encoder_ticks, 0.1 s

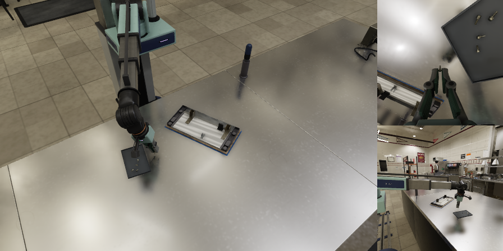R joints 25 86 149 149 17 -89 16, 752 -256 803, 8 28 -96, -66 -71 -26, 6. Torso joints 580. Base. Camera 1359 -471 1647, -56 36 -74, 55 84 -1
2334,3030,149,149,2241,1031,2230,6,580,0,0,2048

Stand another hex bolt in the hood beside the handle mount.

2318,3016,154,154,2384,1007,2360,7,580,0,0,2048
